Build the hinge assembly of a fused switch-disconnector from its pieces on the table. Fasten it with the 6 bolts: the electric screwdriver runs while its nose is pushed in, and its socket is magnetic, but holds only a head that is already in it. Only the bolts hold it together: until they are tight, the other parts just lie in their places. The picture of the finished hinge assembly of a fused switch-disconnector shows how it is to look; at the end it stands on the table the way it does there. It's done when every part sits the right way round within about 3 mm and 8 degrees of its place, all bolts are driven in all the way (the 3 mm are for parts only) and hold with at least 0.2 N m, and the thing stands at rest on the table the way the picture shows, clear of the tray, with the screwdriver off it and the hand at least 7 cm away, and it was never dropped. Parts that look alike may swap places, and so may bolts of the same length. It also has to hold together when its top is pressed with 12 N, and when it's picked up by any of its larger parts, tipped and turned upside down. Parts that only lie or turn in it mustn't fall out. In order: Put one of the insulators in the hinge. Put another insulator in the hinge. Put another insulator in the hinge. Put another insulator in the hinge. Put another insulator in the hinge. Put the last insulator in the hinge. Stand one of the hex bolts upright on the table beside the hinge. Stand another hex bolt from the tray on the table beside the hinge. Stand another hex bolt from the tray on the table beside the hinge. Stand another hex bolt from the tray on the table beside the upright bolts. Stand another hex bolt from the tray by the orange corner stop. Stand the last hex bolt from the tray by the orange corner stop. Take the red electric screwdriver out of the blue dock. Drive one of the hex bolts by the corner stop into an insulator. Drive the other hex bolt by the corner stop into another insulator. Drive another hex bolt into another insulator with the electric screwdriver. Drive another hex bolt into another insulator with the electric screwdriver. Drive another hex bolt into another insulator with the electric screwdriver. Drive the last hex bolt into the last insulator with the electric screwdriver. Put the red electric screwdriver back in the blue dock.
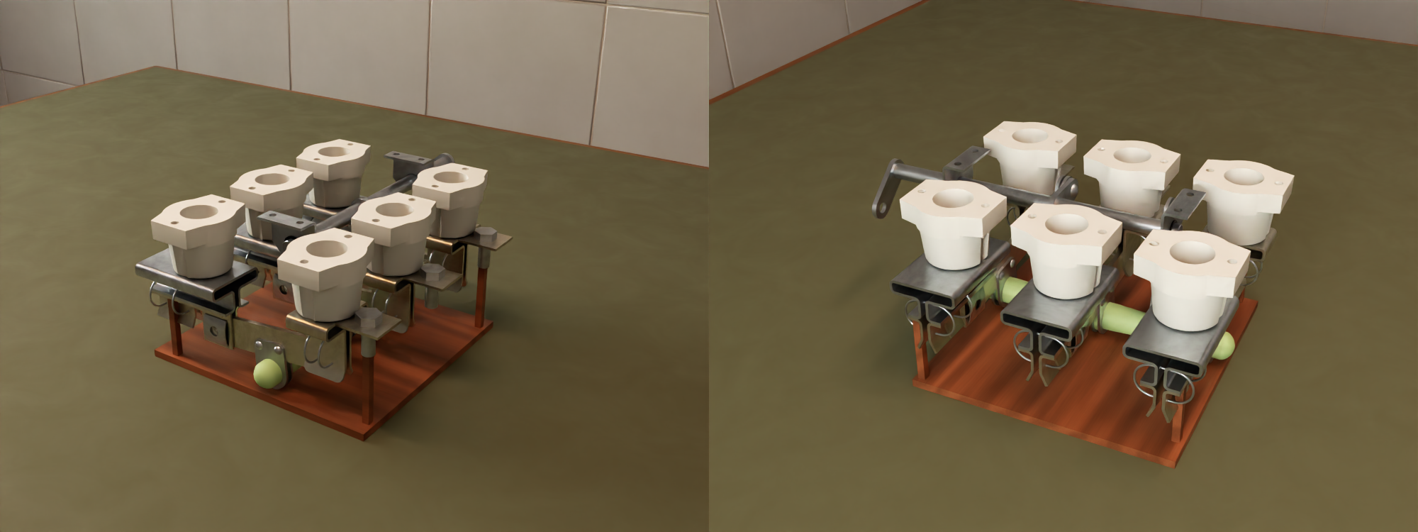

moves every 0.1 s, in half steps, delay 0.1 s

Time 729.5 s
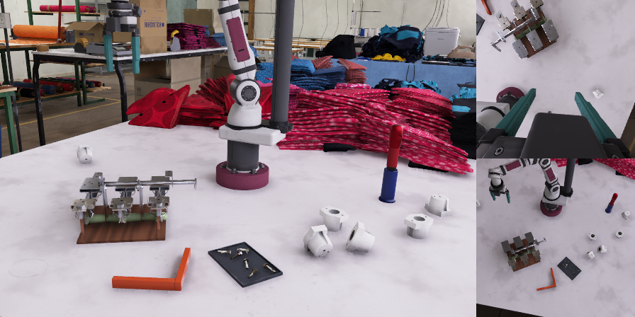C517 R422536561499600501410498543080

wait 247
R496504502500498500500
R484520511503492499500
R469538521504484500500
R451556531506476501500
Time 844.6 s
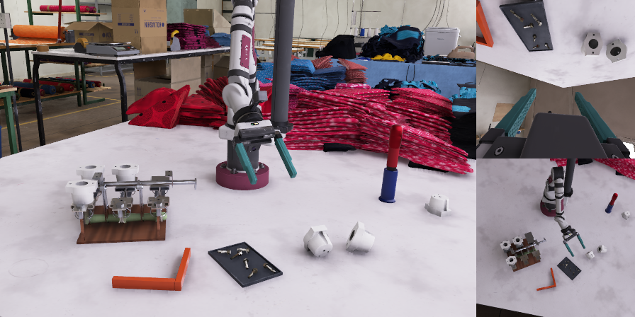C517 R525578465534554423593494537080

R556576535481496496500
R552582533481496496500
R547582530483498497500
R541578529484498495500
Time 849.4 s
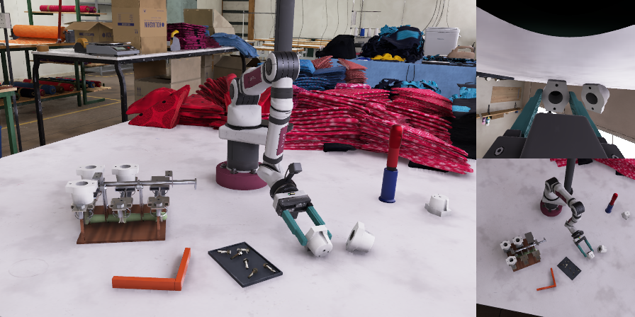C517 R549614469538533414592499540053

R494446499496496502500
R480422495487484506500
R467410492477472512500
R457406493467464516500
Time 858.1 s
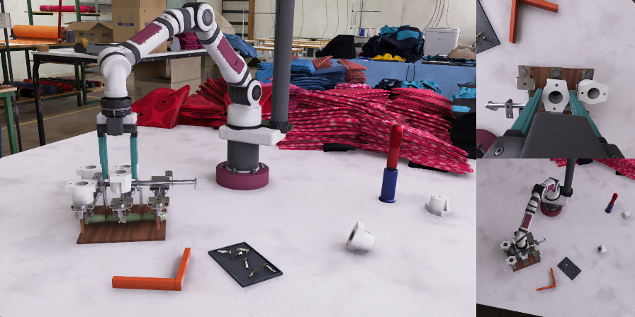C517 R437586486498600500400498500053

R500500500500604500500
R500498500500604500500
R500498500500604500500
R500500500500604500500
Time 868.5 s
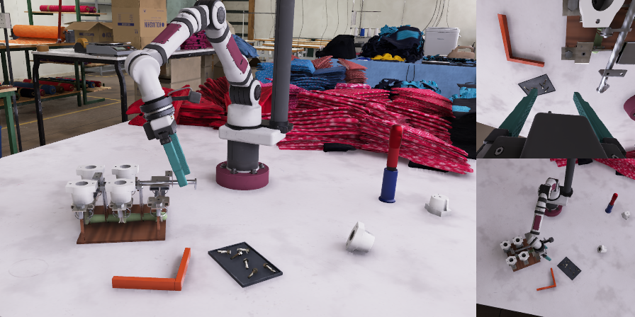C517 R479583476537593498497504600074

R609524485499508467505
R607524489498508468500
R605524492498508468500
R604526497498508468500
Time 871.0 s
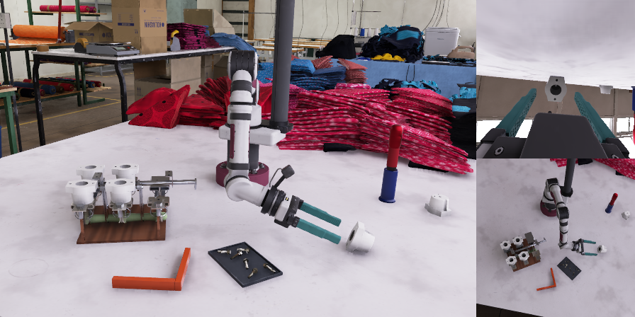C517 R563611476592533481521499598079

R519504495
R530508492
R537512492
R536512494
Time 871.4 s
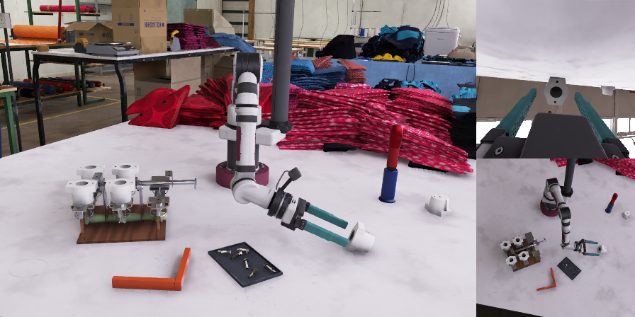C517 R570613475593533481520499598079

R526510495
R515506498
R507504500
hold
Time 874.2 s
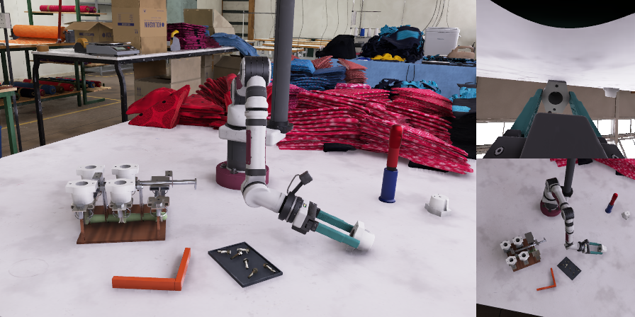C517 R573613474592533481520500598053

R455452494464478509500
R441464493456472511500
R437474493452470514500
R436478494451470513500
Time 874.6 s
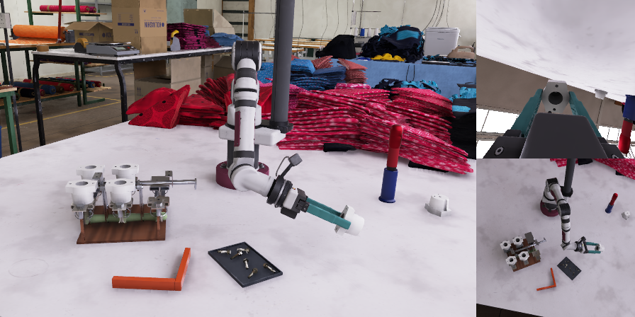C517 R565603473593535486506523597053

R437476497451468513500
R437478500452468514500
R436480499451468515500
R436480502451468515500
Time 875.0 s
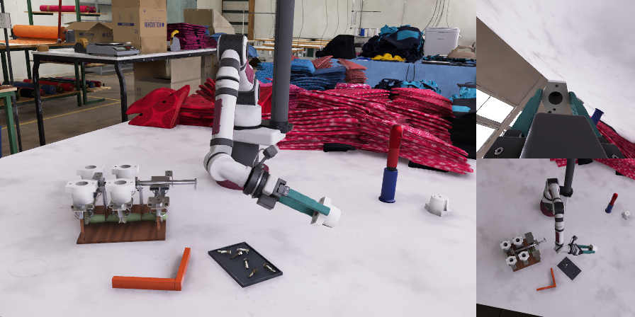C517 R551598473591541493481555581053

R438478503453468516500
R437478504453466516500
R437478504454464515500
R437480504456464516500
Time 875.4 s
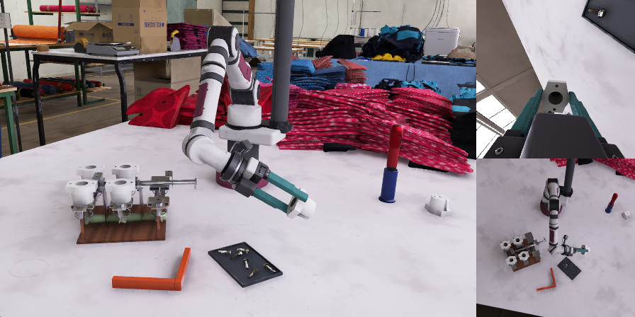C517 R537594474586550499457575550053

R439482505457464518500
R439482505457464518500
R438480507458462517500
R438480510459462518500
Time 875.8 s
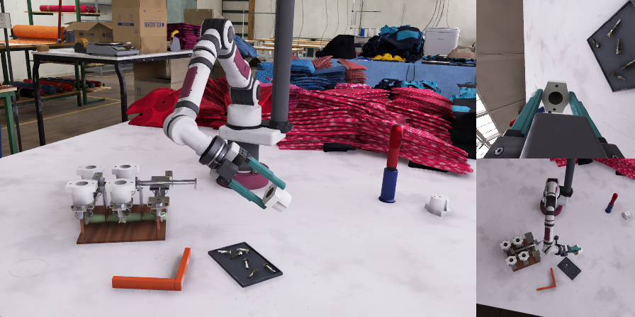C517 R523590475579561502439579510053

R436480511460460520500
R438480510462458521500
R438480510463458522500
R438480510463458522500
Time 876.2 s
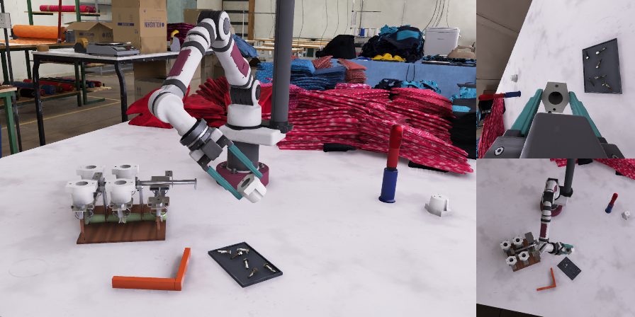C517 R509586477569573504432566469053

R437480512466458522500
R437480512468456523500
R435480512470454527500
R432478513472454528500
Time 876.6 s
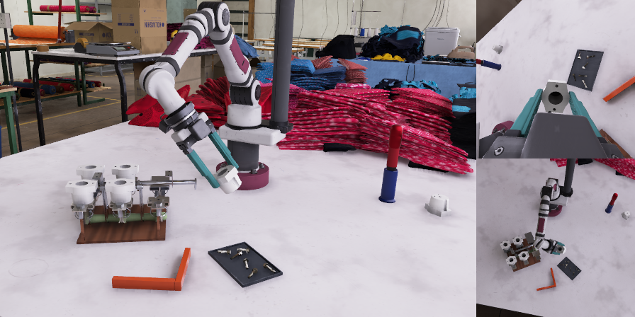C517 R496582480554584503438542434053

R432478513475454527500
R432476513478452529500
R432472513480452530500
R428472515483450529500
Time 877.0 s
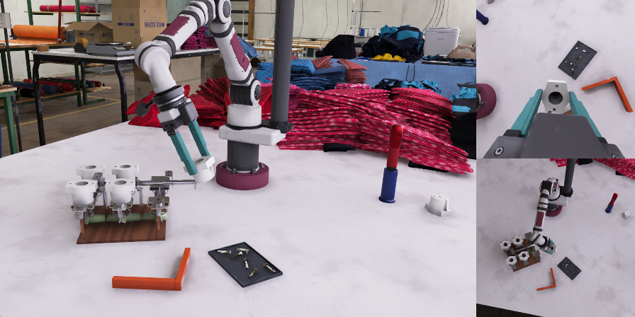C517 R481577482535593501460516410053

R429474518486450531500
R430476519490452533500
R432480520492454533500
R446506517496462526500
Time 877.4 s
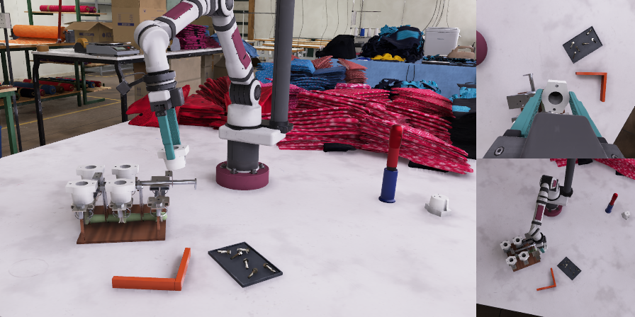C517 R466571486513599499493500400053

R465536512499476518500
R482556508501488510500
R493562503
R499556502
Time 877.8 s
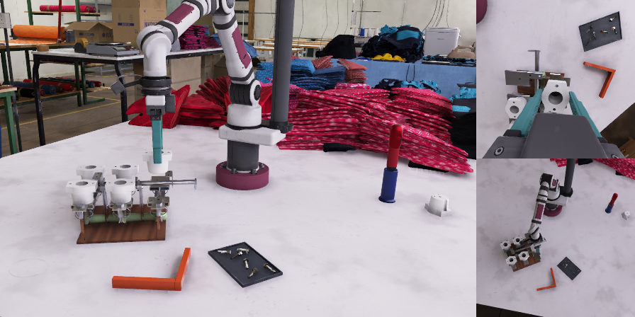C517 R457577488500600499513499401053

R500542500
R499522502
R500506500
R500500500
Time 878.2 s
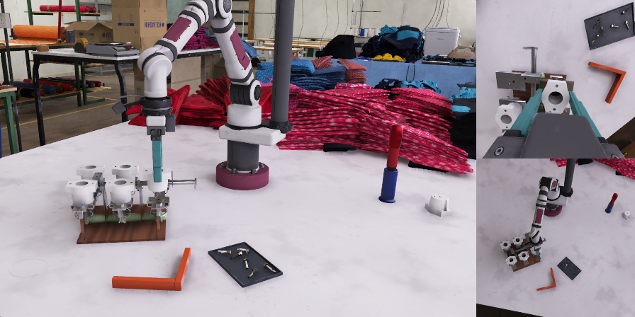C517 R457586489499600499513499401053

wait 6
R500500500
R500512500500498500500
R502526501
R502528501500498500500
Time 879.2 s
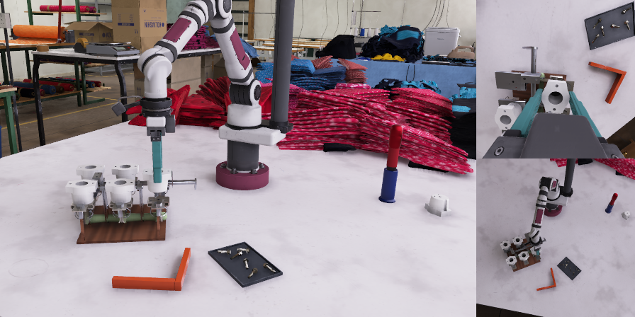C517 R457587489499600499514499401053

R500520500
R500514500
R500512500
R500508500
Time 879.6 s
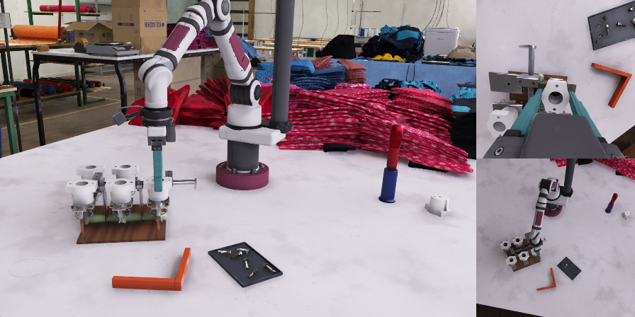C517 R457592489499600499515499401053

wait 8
R500504500
R501492503
R501478503
R499470502
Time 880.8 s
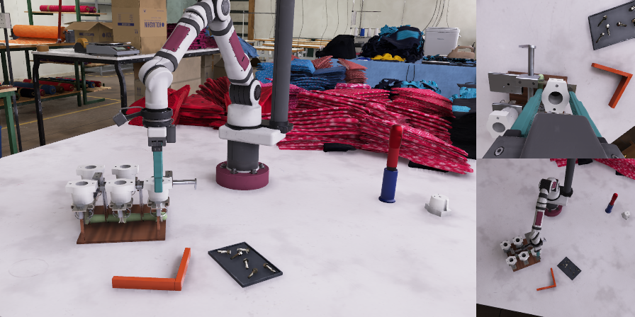C517 R457592489499600499515499401053

R498472499500504500500
R500484500500524500500
R501494498500548500500
R501498498500574500500
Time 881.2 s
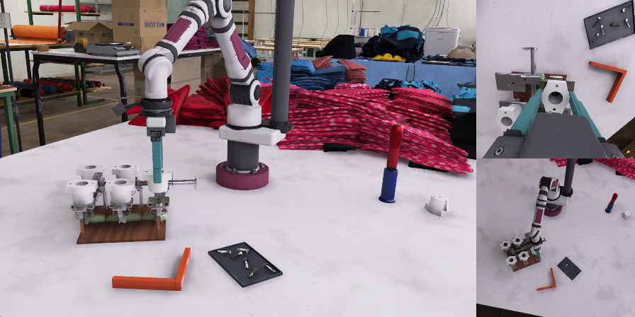C517 R457587489499600499507499400053

R501498498500594500500
R500500500502602501500
R498500499502604501500
R498500499499604502500
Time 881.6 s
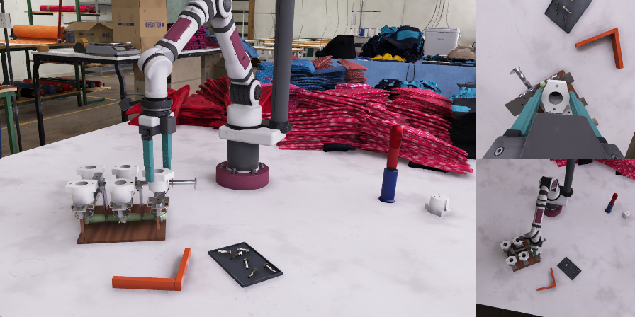C517 R457587489499600500445499416053

R500500500499604502500
R502500501500604500500
R500498500500604500500
R500500500500604500500
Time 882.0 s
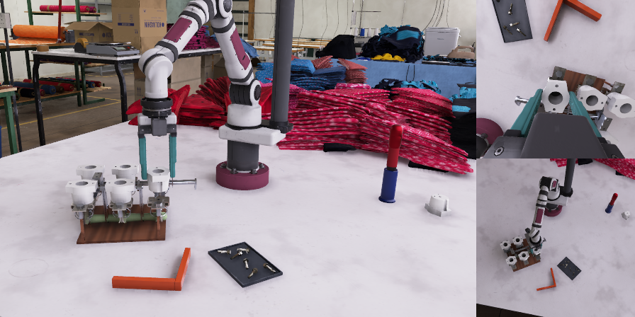C517 R458587490498600501402498480053

R500500500500604500500
R500500500500604500500
R500500500500604500500
R500500500500604500500
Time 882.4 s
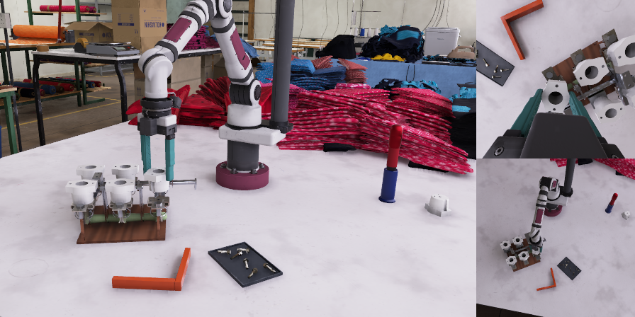C517 R458587490499600502417498555053

R500498500500600500500
R500498500500580500500
R500500500500554500500
R500500500500528500500
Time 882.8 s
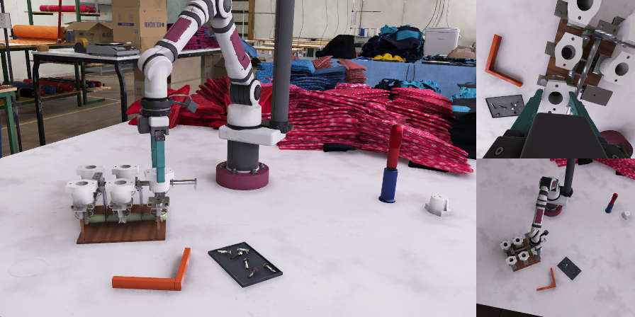C517 R459587489500600502473498596053

hold
R500500500500502500500
hold
hold
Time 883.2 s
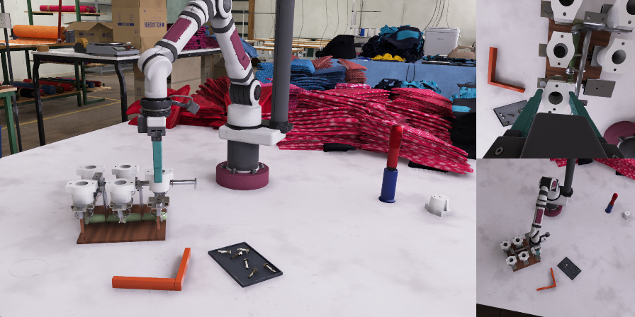C517 R459587489501600502485498599053

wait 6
R499510502
R497522501
R497524501
R498520499
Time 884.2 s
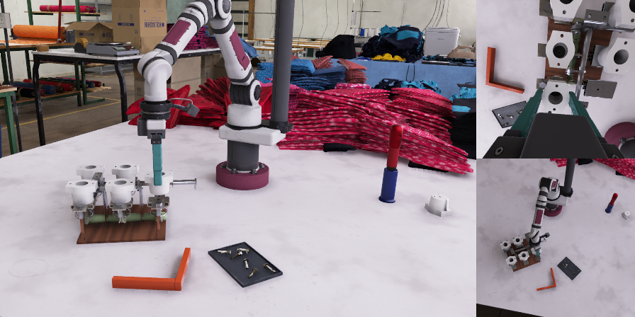C517 R459589489501600502485498599053

R498516499
R498514499
R500508500
hold
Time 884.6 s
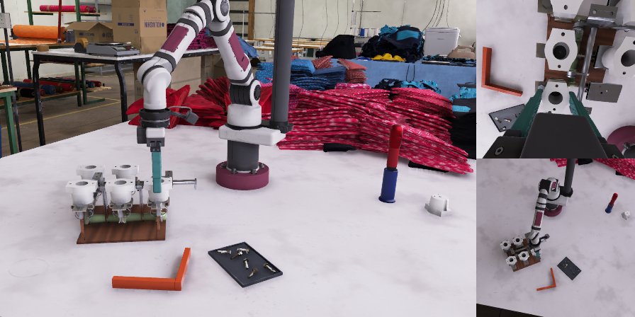C517 R458593489501600502485498599053

hold
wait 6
R502504501500500500515
R502504501500500500510
hold
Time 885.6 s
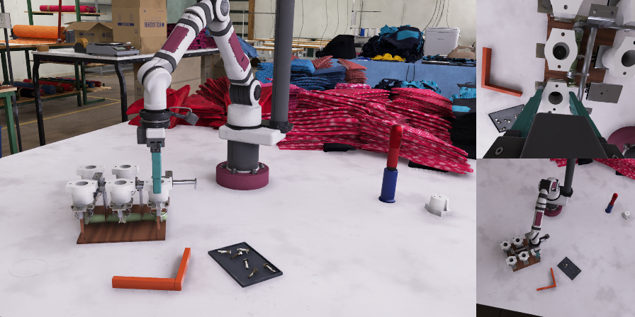C517 R458593489500600502485498599057

hold
hold
hold
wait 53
R500492500
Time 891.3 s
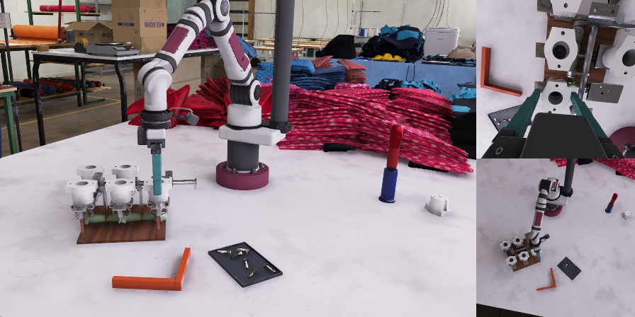C517 R458594489500600502485498599063

R501470498
R501448498
R505428499
R524428495500500496505
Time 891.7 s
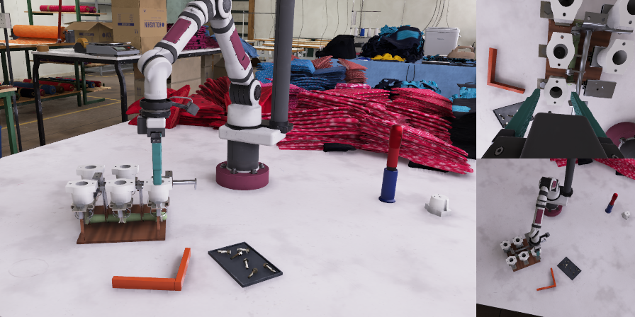C517 R459585489500600502485498599063

R560460489503498490500
R593496485504498486504
R607516484505498484500
R610524486504498481500
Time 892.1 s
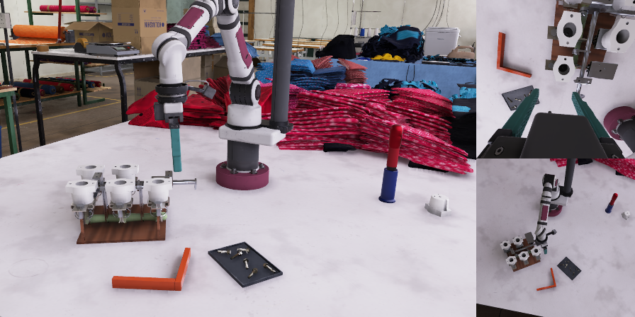C517 R473579486507600503484498599068

R610526484504496481500
R608524483504496481504
R611524482504498481500
R611526485503498479506
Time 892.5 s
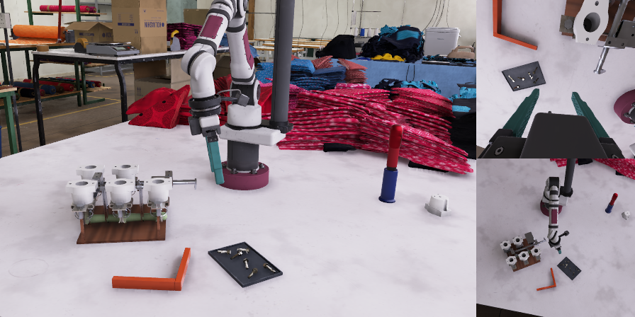C517 R496584483518598507481497598067

R609526488503498479500
R607524492504498481500
R609524497504498481500
R609526504502498480503
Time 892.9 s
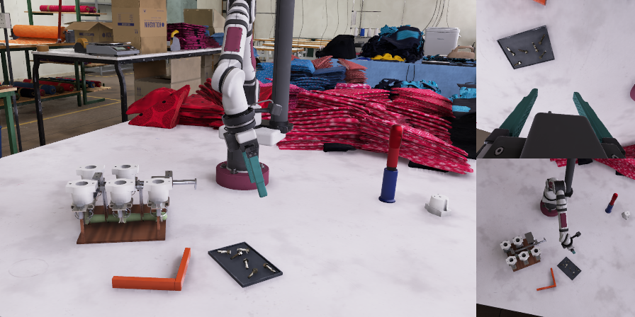C517 R520589481530595511479496598073

R608526513502498480500
R608524518502498480500
R605524523503498483500
R602526528503498483504
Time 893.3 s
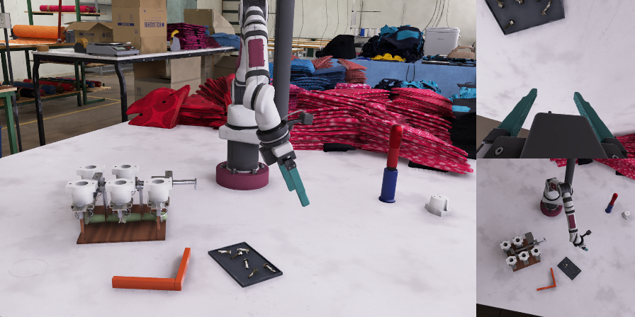C517 R543594483542590513477496597076

R601524530504498481500
R600520531504498481500
R603520531504498481500
R603520531502498480500
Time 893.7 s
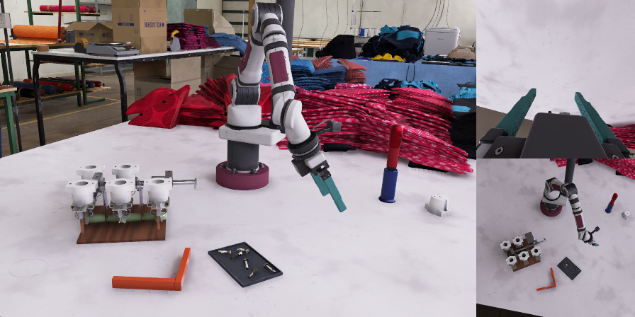C517 R565599490551584517475496597080

R604520532503498483500
R605518535503498483500
R605518539503498483500
R602520544503498483500
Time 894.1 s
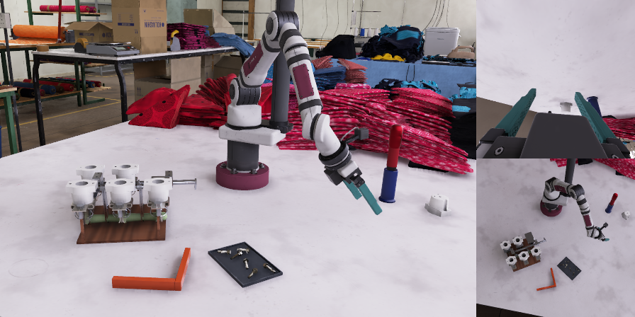C517 R587603497560577520473497596080

R600520548502498485500
R596520550502498485500
R593522551504498486500
R591520554504500486500
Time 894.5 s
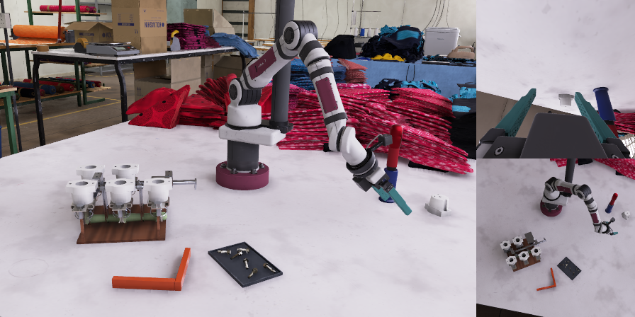C517 R608607507567570523470498595080

R590518560502500485500
R587518565502498485500
R580518566504498486500
R568514561503500488500
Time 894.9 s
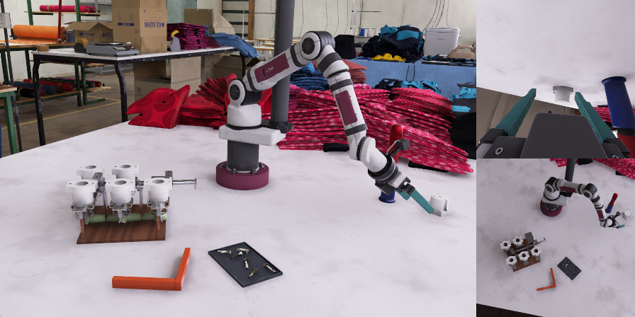C517 R627611520573563525469499595080

R549508547502500492500
R530506532501500494500
R515504514
R504502505
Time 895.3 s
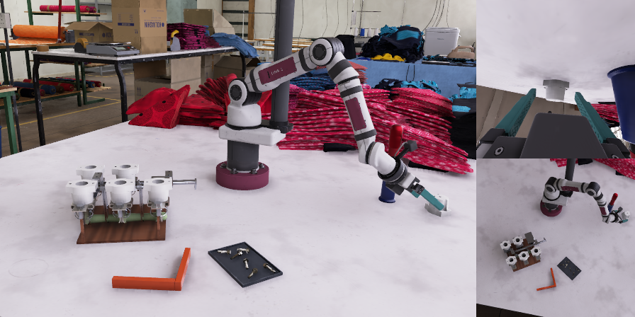C517 R637613529577559526468499595080

hold
hold
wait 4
R508506502
R518514506
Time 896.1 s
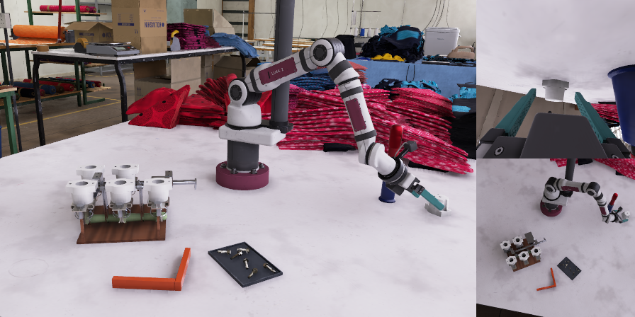C517 R637613529577558526469499595080

R525520508
R528522507500500500500
R525520508
R522514506
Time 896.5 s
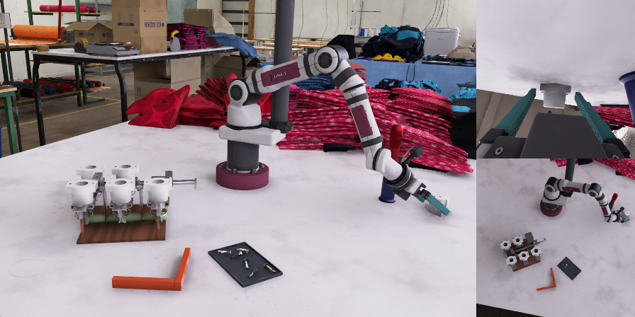C517 R643617531577559527468499595080

R514508504
hold
hold
R500498500500500500470
hold
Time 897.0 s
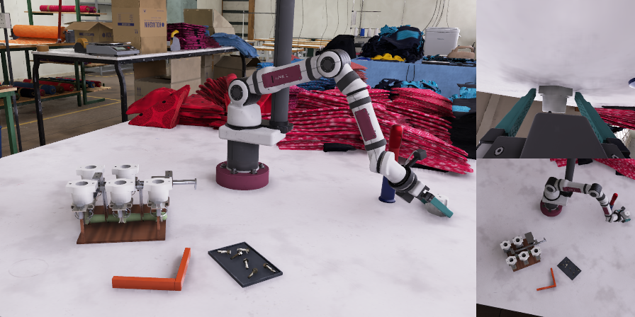C517 R645619532577559526468499595080

hold
hold
hold
hold
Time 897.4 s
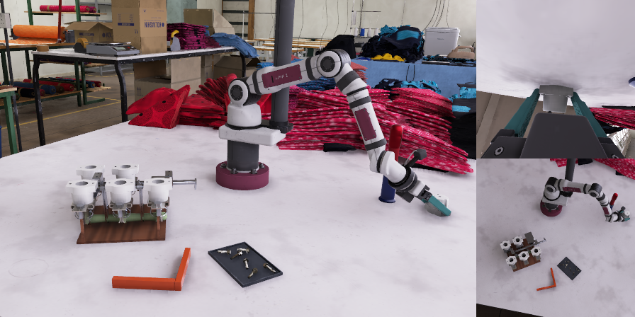C517 R645619532577558526468499595063

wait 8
R495484497501500503500
R485462494499500509500
R453462486495498525500
R417474479492496544500
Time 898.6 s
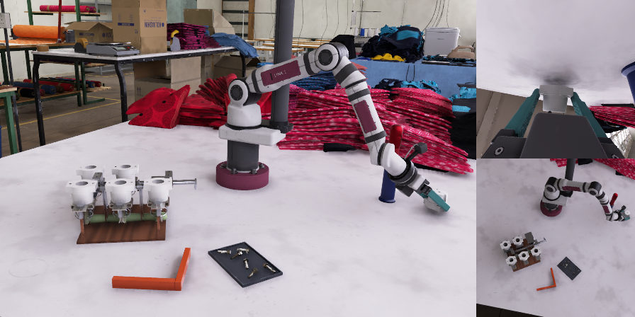C517 R642614531574563526468498595063

R399488475490498552500
R397496474489498554500
R400498480491498555500
R399498486490498557500
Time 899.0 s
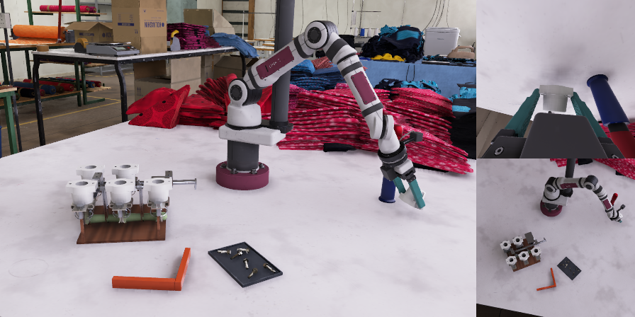C517 R621612526546586522468493595063

R394498491489498558500
R388498492487498562500
R385500494487498565500
R384500499487498565500
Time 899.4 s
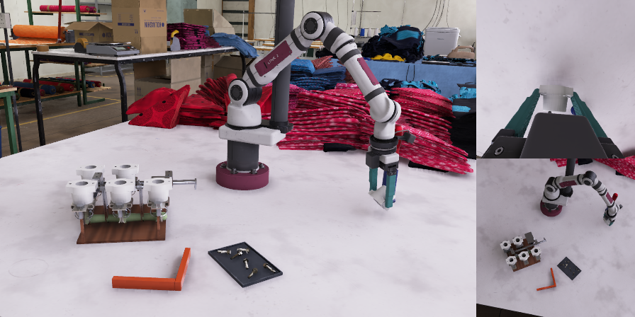C517 R598612524507599514471488595063

R391498503487498562500
R399496505488498560500
R402498509489498561500
R404502513489498561500
